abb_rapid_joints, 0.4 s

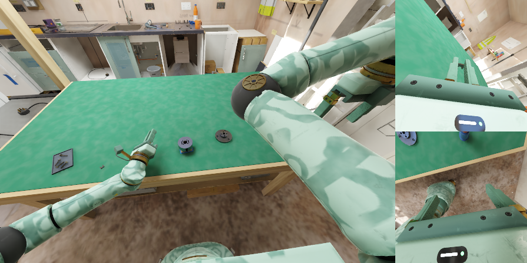R joints 98 -23 65 115 21 147 27, 395 -412 307, 0 0 -100, 0 -100 0, 110. L joints 37 39 -66 100 -48 -51 -19, 588 155 101, 97 -22 2, -18 -75 64, 15. Torso joints 280. Base. Camera 168 -9 553, 67 -7 -74, -11 -99 0
T_ROB_R: MoveAbsJ [98.0,-22.6,65.3,114.5,21.5,147.5,27.0], vmax, fine, tool0;
T_ROB_R: g_MoveTo 110.0;
T_ROB_L: MoveAbsJ [37.2,39.4,-65.6,100.3,-48.5,-51.2,-19.4], vmax, fine, tool0;
T_ROB_L: g_MoveTo 14.9;
Set_torso [280.0];
Set_base [0.0,0.0,0.0];

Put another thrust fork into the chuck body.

T_ROB_R: MoveAbsJ [98.0,-22.6,65.3,114.5,21.4,147.5,26.9], vmax, fine, tool0;
T_ROB_L: MoveAbsJ [51.5,42.4,-81.0,92.3,-86.3,-33.1,-3.0], vmax, fine, tool0;
T_ROB_L: g_MoveTo 0.0;
Set_base [0.1,-0.1,0.0];
